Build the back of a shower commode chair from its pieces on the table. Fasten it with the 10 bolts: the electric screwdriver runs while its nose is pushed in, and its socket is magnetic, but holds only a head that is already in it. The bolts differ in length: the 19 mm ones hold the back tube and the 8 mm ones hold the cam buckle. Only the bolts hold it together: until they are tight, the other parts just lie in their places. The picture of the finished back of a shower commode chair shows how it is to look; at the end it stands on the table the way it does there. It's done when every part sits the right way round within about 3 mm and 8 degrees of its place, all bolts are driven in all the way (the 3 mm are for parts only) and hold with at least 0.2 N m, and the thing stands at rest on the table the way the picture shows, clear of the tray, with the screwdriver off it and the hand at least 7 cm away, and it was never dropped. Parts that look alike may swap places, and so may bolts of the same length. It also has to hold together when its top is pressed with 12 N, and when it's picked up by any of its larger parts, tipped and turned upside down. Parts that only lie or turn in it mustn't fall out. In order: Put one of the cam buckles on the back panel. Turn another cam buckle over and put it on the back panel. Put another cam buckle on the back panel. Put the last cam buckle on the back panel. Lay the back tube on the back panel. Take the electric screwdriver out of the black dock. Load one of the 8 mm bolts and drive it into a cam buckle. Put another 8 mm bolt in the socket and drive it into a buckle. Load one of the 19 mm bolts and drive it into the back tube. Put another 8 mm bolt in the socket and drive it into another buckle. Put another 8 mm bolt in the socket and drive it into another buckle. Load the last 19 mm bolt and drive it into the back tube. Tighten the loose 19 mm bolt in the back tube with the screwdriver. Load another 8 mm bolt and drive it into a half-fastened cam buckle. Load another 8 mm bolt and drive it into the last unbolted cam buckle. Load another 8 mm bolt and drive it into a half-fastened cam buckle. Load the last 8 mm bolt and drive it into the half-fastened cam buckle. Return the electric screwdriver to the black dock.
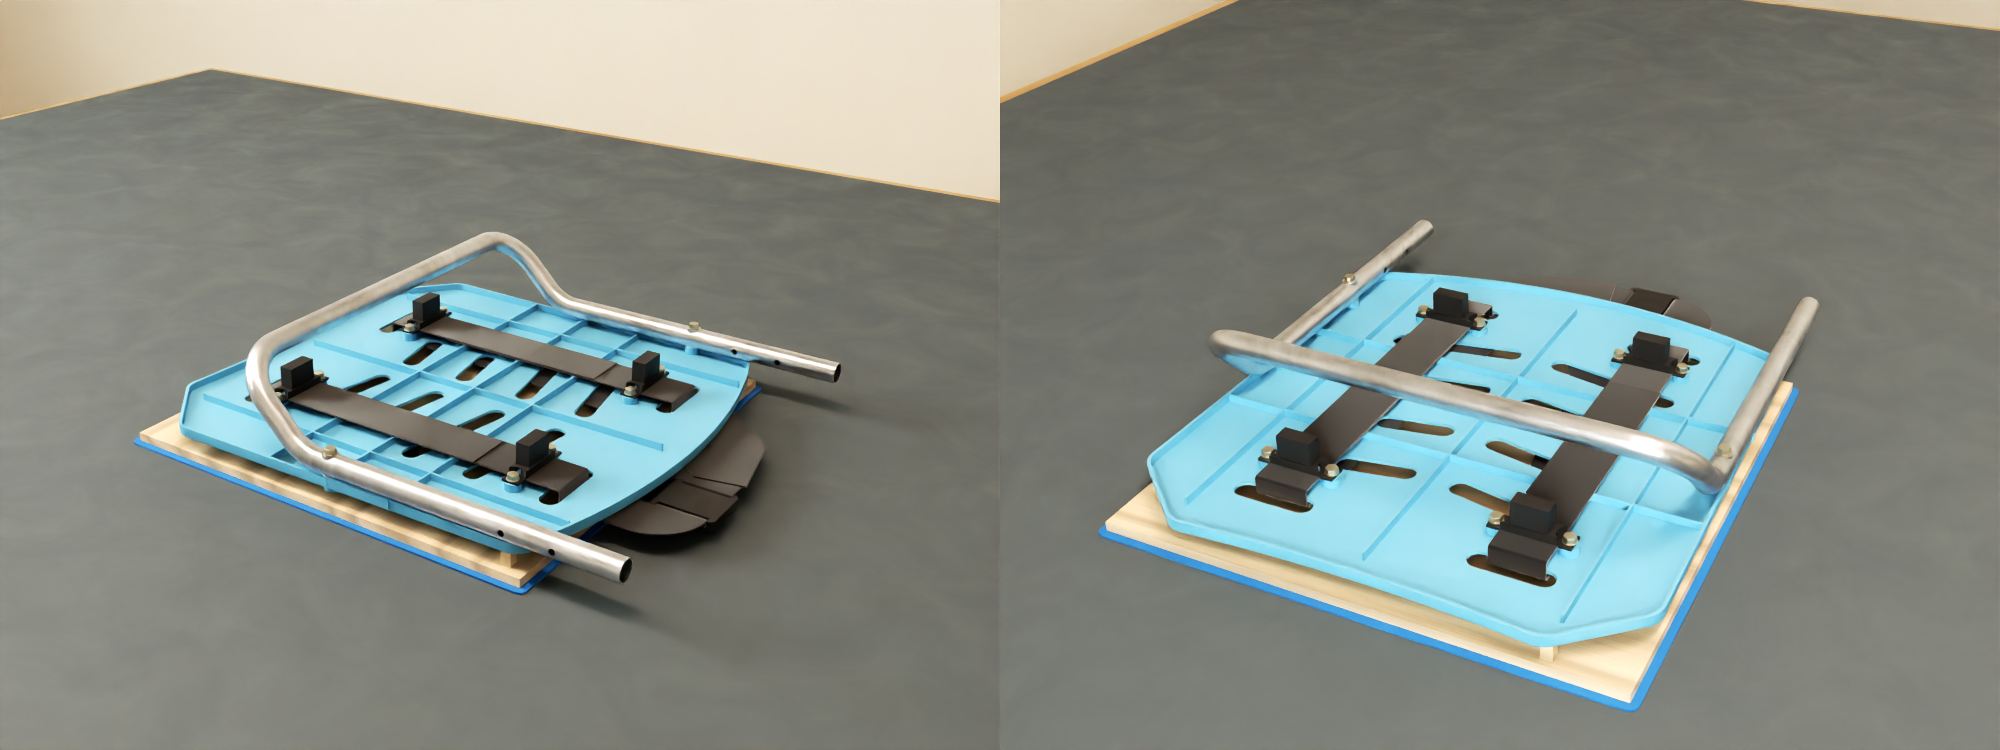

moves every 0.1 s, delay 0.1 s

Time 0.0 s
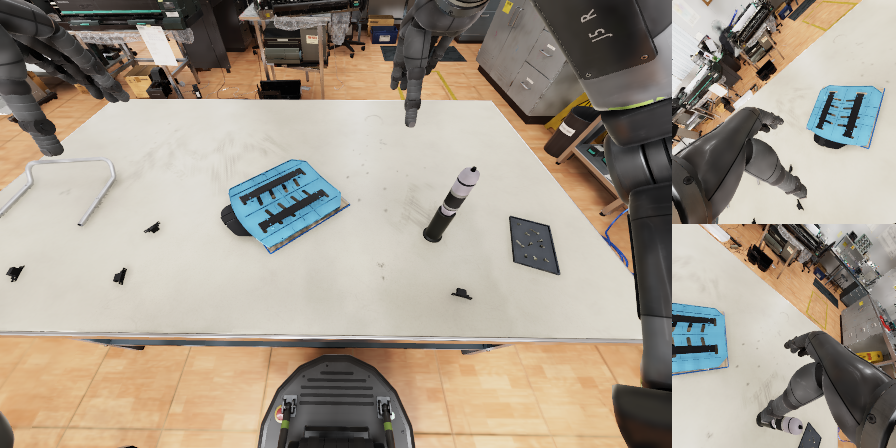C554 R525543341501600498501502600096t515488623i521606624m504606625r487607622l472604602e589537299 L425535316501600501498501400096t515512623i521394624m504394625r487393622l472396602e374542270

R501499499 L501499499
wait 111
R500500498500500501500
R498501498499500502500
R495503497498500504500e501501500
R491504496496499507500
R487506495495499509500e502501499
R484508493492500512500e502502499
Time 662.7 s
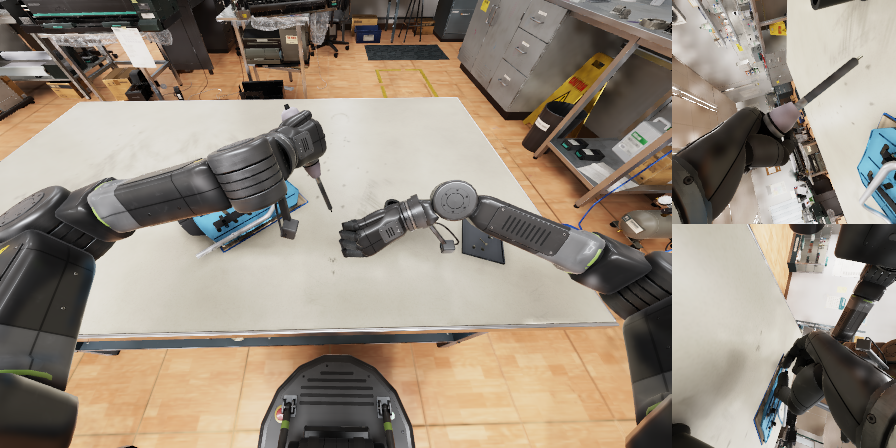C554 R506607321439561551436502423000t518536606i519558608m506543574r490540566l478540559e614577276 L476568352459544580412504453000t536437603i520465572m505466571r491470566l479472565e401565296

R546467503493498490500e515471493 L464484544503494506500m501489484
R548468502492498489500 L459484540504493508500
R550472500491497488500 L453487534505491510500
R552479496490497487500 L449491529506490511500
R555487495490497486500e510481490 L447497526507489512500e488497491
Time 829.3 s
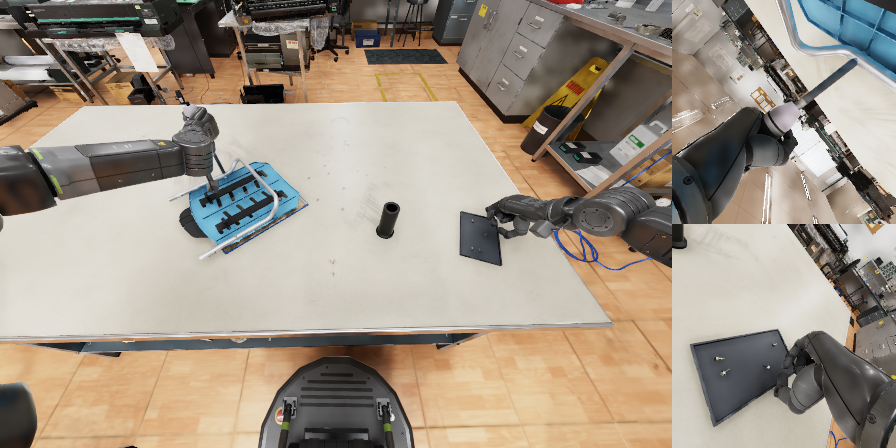C554 R604622335506600502467500594000t518536607i518558608m507544574r490540566l479539559e635553240 L398583394415510552447488416000t536437603i520464571m505466570r491470565l479471564e388543288

L501498499e502496501
hold
L501499499
hold
hold
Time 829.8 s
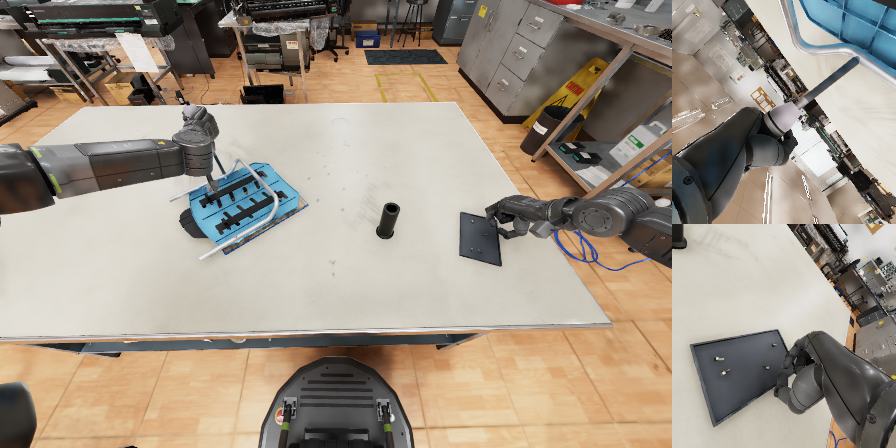C554 R604622335506600502467500594000t518536607i518558608m507544574r490540566l479539559e636553240 L398583394415509552447488416000t536437603i520464571m505466570r491470565l479471564e389542289

hold
Lr498487489
hold
hold
hold
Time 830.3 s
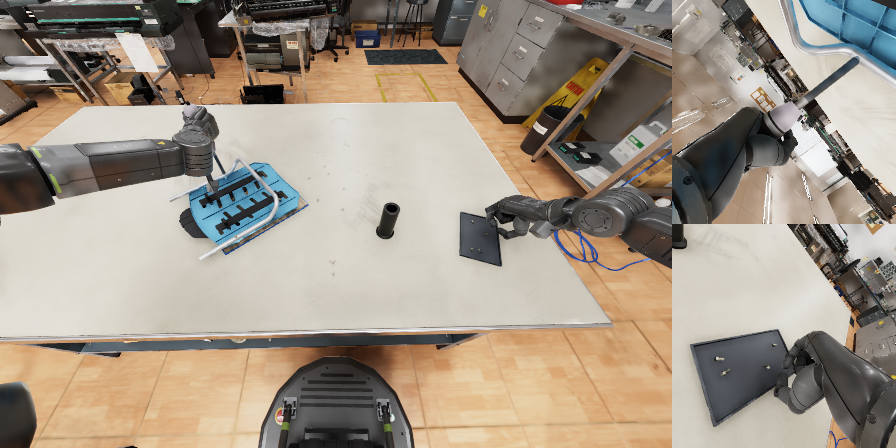C554 R604622335506600502467500594000t518536607i518558608m507544574r490540566l479539559e636553240 L398583394415509552447488416000t536437603i520465571m505466570r491470565l479471564e389542289

hold
hold
Li502490483
hold
hold
hold
hold
hold
hold
hold
Lr498486490
hold
hold
hold
hold
hold
hold
hold
Lr499487489
hold
hold
hold
hold
hold
Li501490484
Lr498487489
hold
hold
hold
Li502490484
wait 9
Lm499489486
hold
hold
Lm500489486r499487489
hold
hold
hold
hold
hold
hold
hold
Lm501489486
hold
R497500499500499500500
R491502497500497500500
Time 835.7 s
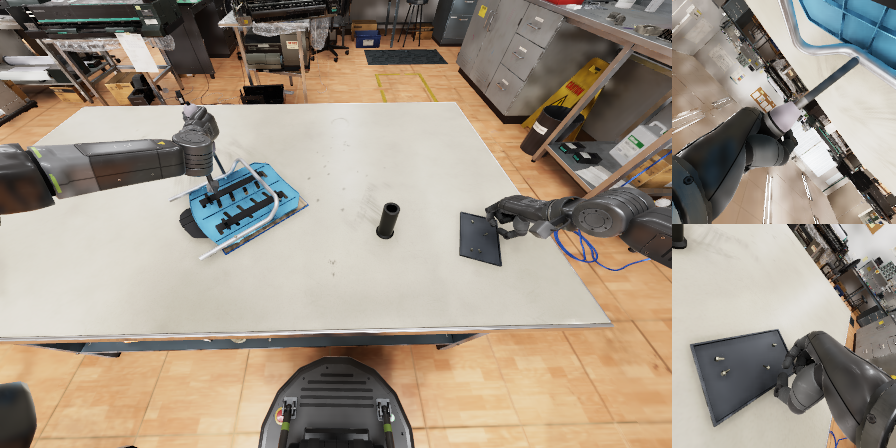C554 R604622335506600502467500594000t518536607i518558608m507544574r490540566l479539559e636553240 L398583394415509552447488416000t536437603i520465571m506466570r491470565l479471564e389542289

R485504495500495500500
R483505494501494500500
R486505495501494500500
R492505497 Lm500489486
R497505498
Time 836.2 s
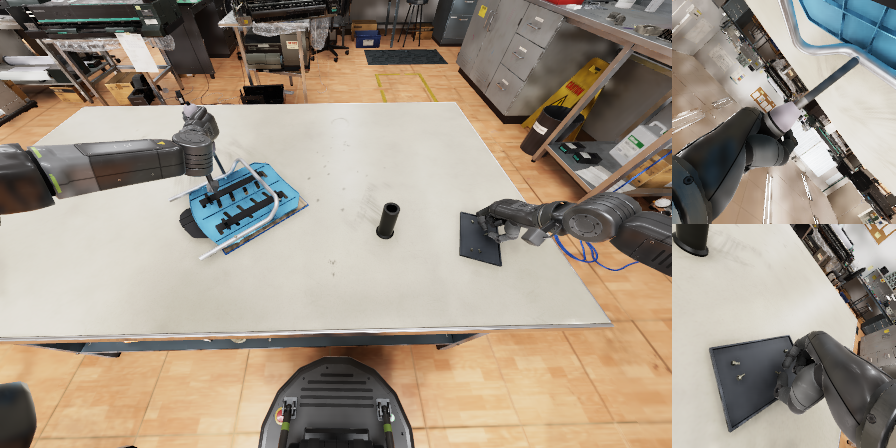C554 R598625334505600503460499592000t518536607i518558608m507544574r490540566l479539559e635554241 L398583394415509552447488416000t536437603i520465571m506466570r491470565l479471564e389542289

R499504499
R500503499 Lr498487489
R500502500
R500502499
hold
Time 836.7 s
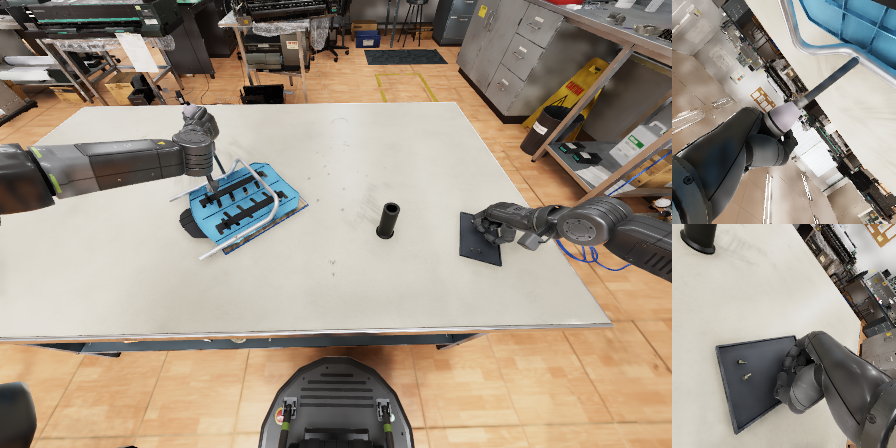C554 R598627334505600503459499591000t518536607i518558608m507544574r490540566l479539559e635554242 L398583394415509552447488416000t536437603i520465571m506466570r491470565l479471564e389542289

Ri500501500
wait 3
Rt499499500
Ri499500500
Lm499489486
Rt500503500i500496500
Rt500504500
Ri500496500 Li501490484
Rt500503500i500496500
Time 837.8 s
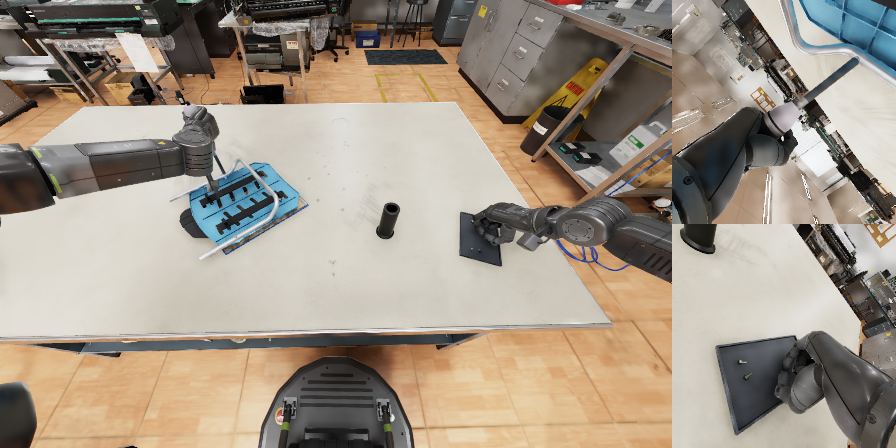C554 R598627334505600503459499591000t517538606i519555607m507544574r490540566l479539559e635554242 L398583394415509552447488416000t536437603i520465571m505466571r491470565l479471564e389542289

R500499499t500503500 Lm500489486
R500497499t500499500i500501500
R500496499t501501499i501498499m500500499
R500493500t501502498i501497498m500500497r500500497l500500498
R500492500t501504498i501496498 Li502490484m501489486
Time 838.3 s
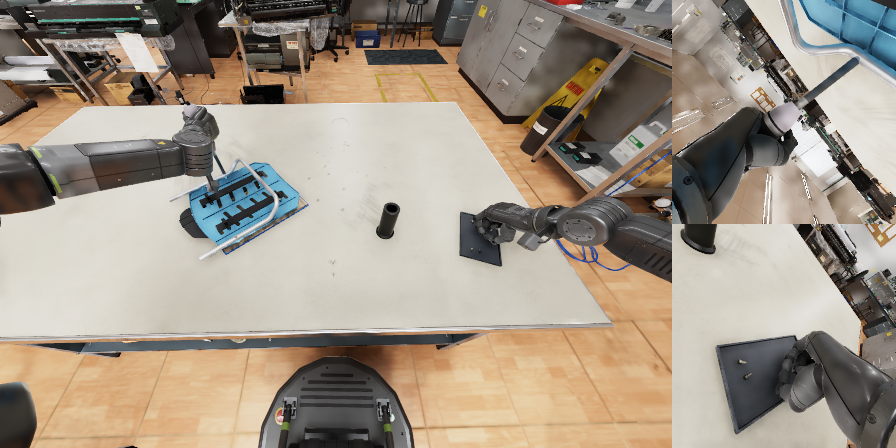C554 R598626334505600503459499591000t518540606i519553607m507544573r490540566l479539559e635554241 L398583394415509552447488416000t536437603i519465571m505466570r491470565l479471564e389542289

R500493499500500500500m500500497r500500497l501500497
Rm500500497r500500497
Rm500500497l501501497
Rm500500497r499500497
Rm500500497 Lr499487489
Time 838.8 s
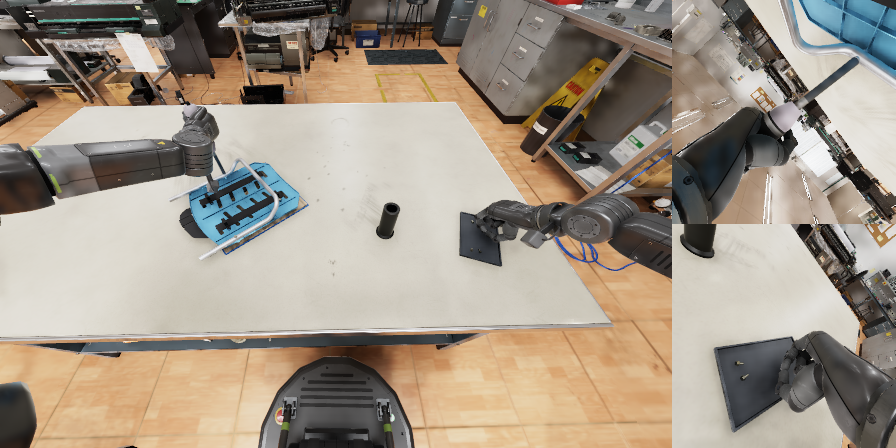C554 R598624334505600503459499591000t518540606i520553607m507544568r491540561l480539555e635554241 L398583394415509552447488416000t536437603i520465571m506466570r491470565l479471564e389542289

Rm500500497r500501498l500501498
hold
Rl500501499
R499499500r499501499l499501499
Lm500489486
hold
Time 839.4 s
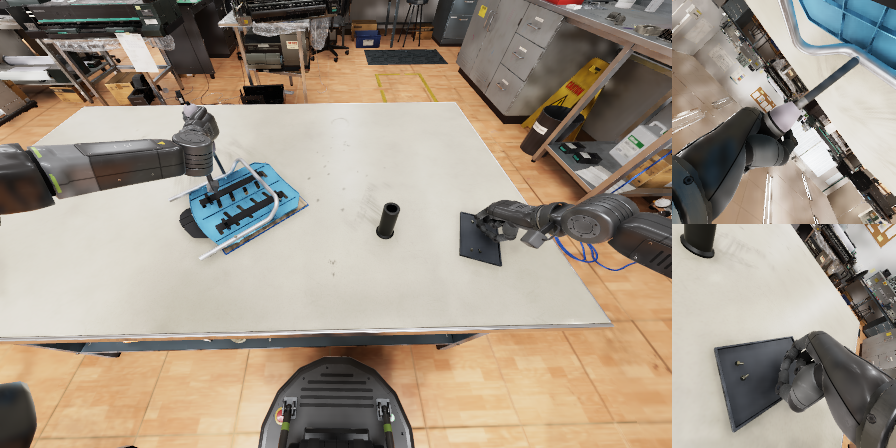C554 R598625334505600503459499591000t518540606i520553607m507544565r490542558l478541552e635554241 L398583394415509552447488416000t536437603i520465571m506466570r491470565l479471564e389542289

R500499499
Rl501500500
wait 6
Lm499489486
hold
hold
hold
hold
R499496499501499500500 L500496498500500499500
R499492499502497500500 L500492498500501499500m500490486
R495481501504493499500 L501484498500503498500r498487489
R487468503506489499500 L502475496499504497500
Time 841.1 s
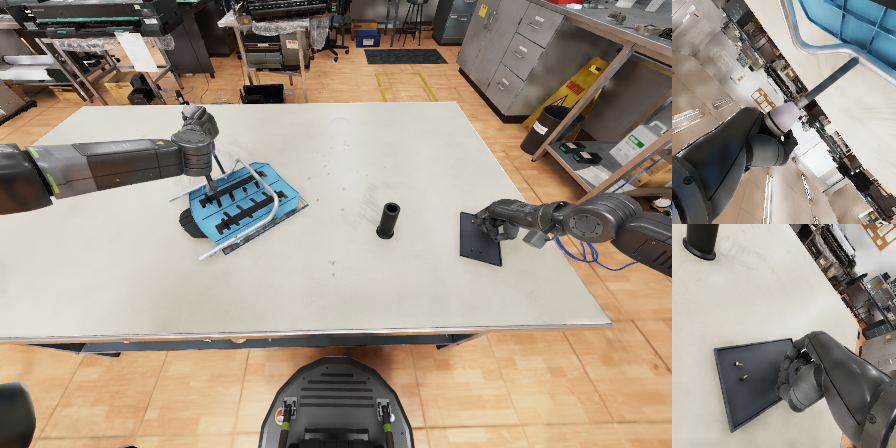C554 R598622333506600505456498590000t518540606i520553607m507544565r490542558l478541552e636554239 L399582393416509553446488417000t536437603i520465571m505466571r491470565l479471564e388542287

R479455505508485499500 L510468491499506495500
R475448508510483499500 L521473485498508495500
R472446509510481498500 L533477482498510494500e493485489
R471446510510481498500e498497511 L541479480498511493500m501490485
R466450509511478498500 L545480478498512493500
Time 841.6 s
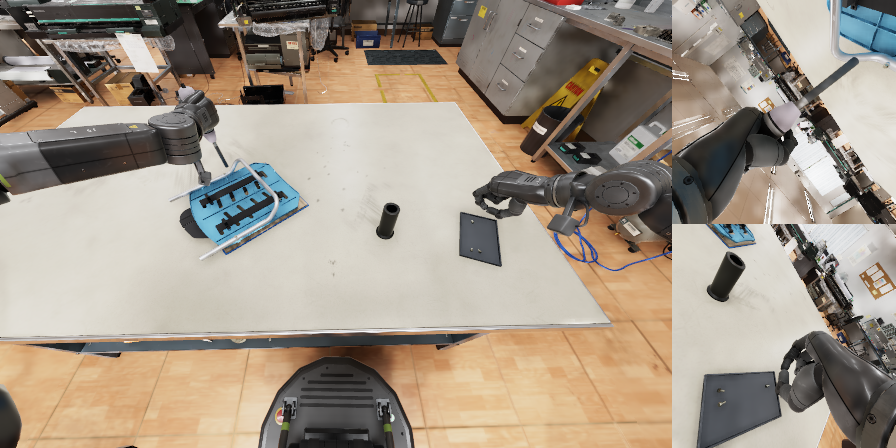C553 R588602338505598520436488576000t518540606i520553607m507544565r490542558l478541552e636552241 L408571389423515562436490424000t536437603i520465571m505466570r491470565l479471564e384537283

R462458507513475498500 L548482478498513492500e497490493
R456469505516472498500e496500519 L549484481497515492500
R453481503517470498500 L550486484497516491500e501490498
R452496500517469498500i500496498 L550495486497517491500
R451496501518468498500 L551491489498518490500
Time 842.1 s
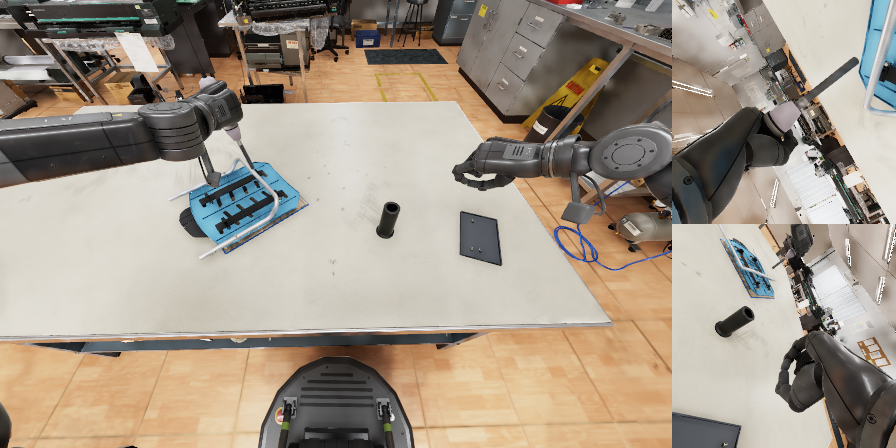C554 R568586342495591542410478537000t518540606i520553607m507544565r490542558l478541552e634551248 L431565380442527577419496441000t536437603i520465571m506466570r491470565l479471564e383533280

R450501496517468498500 L551497488497518490500m500489486e504498504
R448501492517468497500 L550500488497519490500
R445503489517468497500 L550502486497518490500
R445506486518469498500t500503499e485513529 L548505481497517491500i501490485
R446513482517470498500 L545508474498515492500
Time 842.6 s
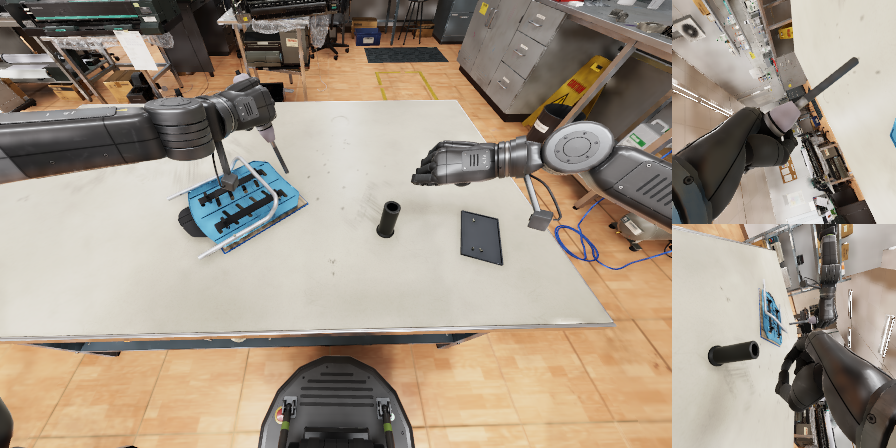C554 R540586340469576558405480476000t518540606i519553608m507544565r490542558l478541552e628557262 L458564374474537589405509469000t536437603i520465571m506466570r491470565l479471564e385532282

R449521478515473498500 L542509468498513493500e502509505
R453528475513476498500 L540510464498512493500
R457532474512479498500e484520518 L538510462498511494500
R459534473511480498500 L536511462499510495500
R458535472511480498500 L535511462499509495500
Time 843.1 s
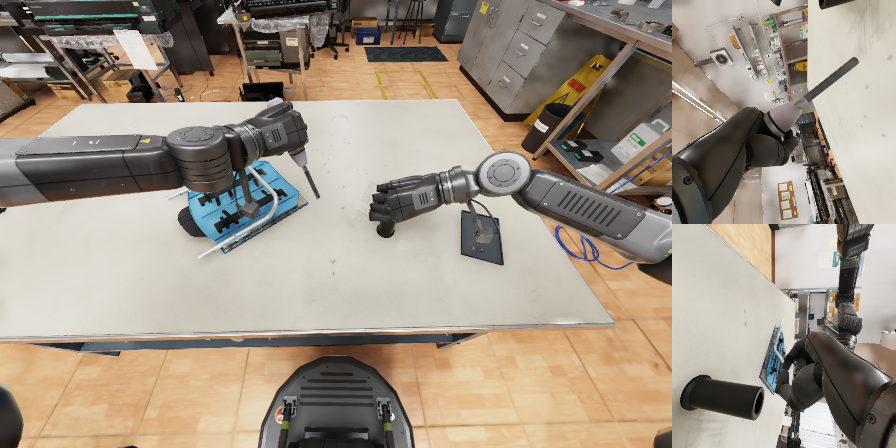C554 R517599330449564557422493438000t518540606i519553608m507544565r490542558l478541552e621566272 L478570358496540592403519487000t536437603i519465571m506466571r491470565l479471564e386538284

R463533474509482499500 L531515465498508496500m499490486
R469525480508485499500e483516516 L527516471498506497500
R480515487505491499500 L520515479499504498500
R490507493 L513515487
R498501498501499500500 L506509494i502490485
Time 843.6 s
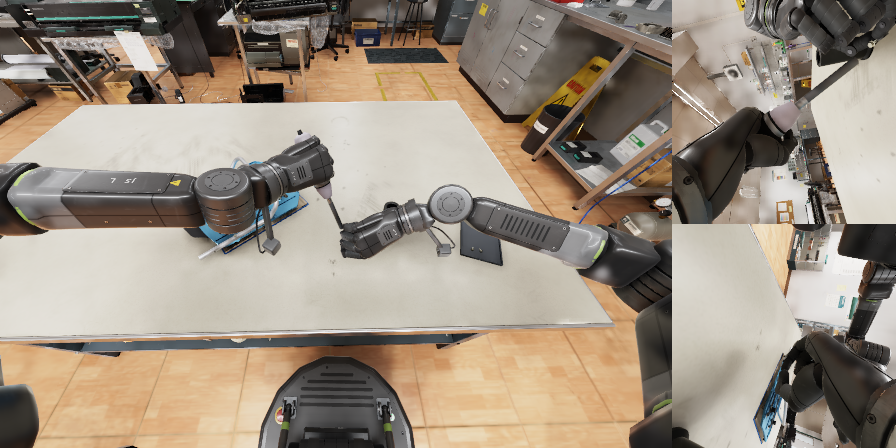C554 R504609321439559552436501423000t518540606i519553608m507544565r490542558l478541552e614572278 L490577347505541591403523495000t536437603i519465571m505466571r491470565l479471564e389545288

R500499499 L503504496
hold
Lm500490486
R500498499
hold
hold
Lm501490485
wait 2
L499498499
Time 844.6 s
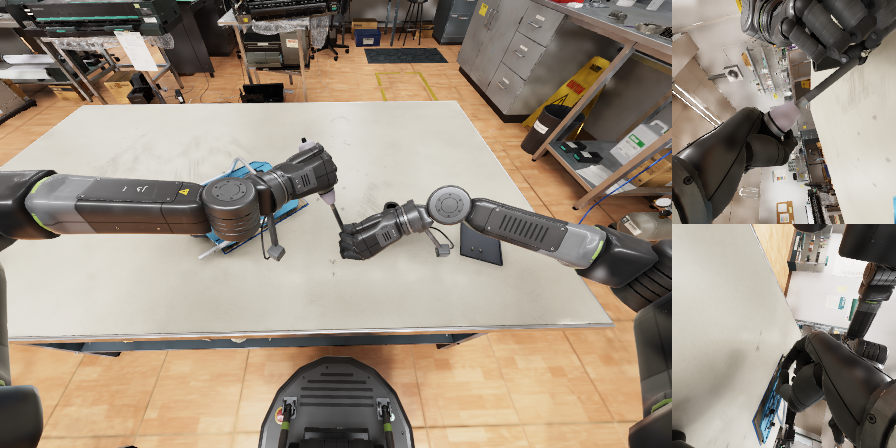C554 R504609321438559552436502423000t518540606i519553608m507544565r490542558l478541552e614573278 L491579346506541591403523496000t536437603i520465571m506466571r491470565l479471564e390547289

L498494501499499501500r499487489
L495488504499498502500e501485499
R500500499 L487482511499496503500
L477479518499493504500m500490485
L467479525500492505500
L462479526500491505500e490477486
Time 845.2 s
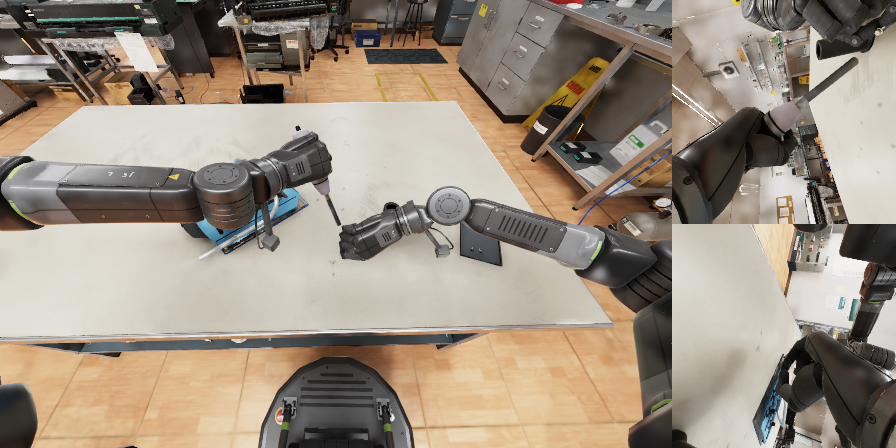C554 R504610321438559552436502423000t518540606i519553608m507544565r490542558l478541552e614573278 L484573351498542591402518489000t536437603i520465571m506466571r491470565l479471564e387540287

Re500501501 L459479519500488507500
L457480509499484509500
L455479499500481511500
Rt499502499 L455487489499480511500
L461492478500482511500
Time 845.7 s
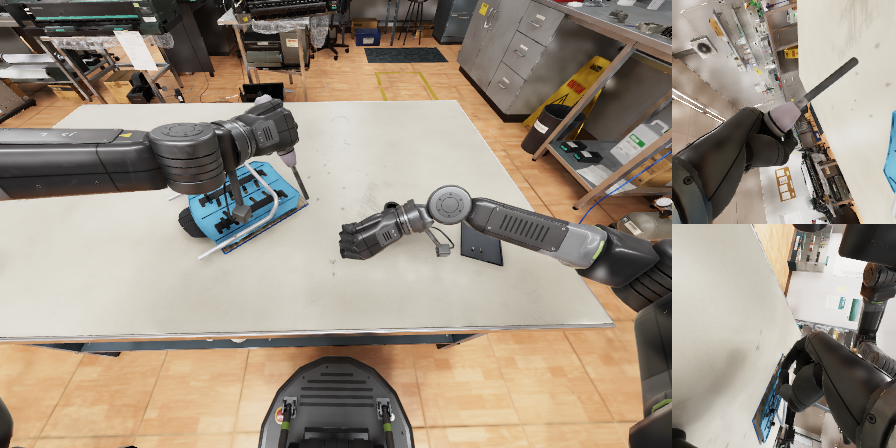C554 R504610321438559552436502423000t518540606i519553608m507544565r490542558l478541552e614573278 L466565358475539589405507470000t536437603i520465571m506466571r491470565l479471564e384530280

L469497468500483510500m499490485
L478500465500486508500i501489485
L485500468499489506500
L492500480
Lr498487489
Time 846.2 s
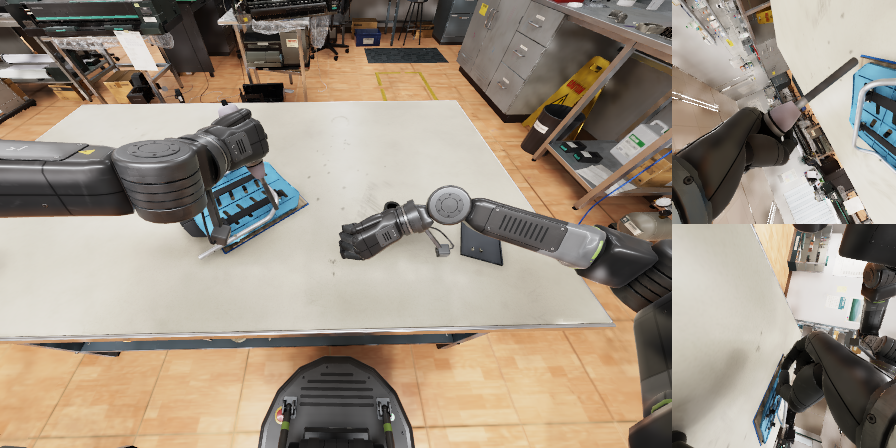C554 R504610321438559552436502423000t517540606i519553608m507544565r490542558l478541552e614573278 L451563344449533579415494447000t536437603i520465571m505466571r491470565l479471564e382527276

L500499498500499500500
L501499499m500490485
hold
hold
Rt500502499i501496497
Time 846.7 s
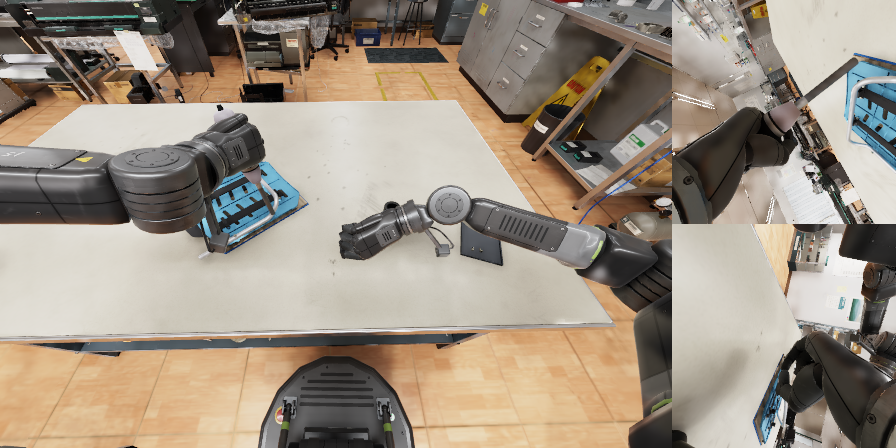C554 R504610321438559552436502423000t517540606i519553608m507544565r490542558l478541552e614573278 L450563343447533578416493446000t536437603i520465571m505466571r491470566l479471564e382527276

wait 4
Lm501490485
hold
hold
R500499499499500499500
R500502500496500496500
R499505500493500491500
